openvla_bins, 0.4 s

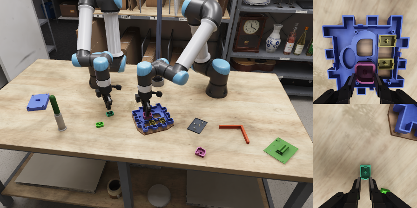R -288 7 1389, 1 80 60, 51 51 -69, 17. L -60 40 1338, 1 80 60, 32 57 -76, 42. Camera 917, 0 -80 -60

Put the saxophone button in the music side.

128 128 128 128 128 128 52 127 134 132 130 127 129 91
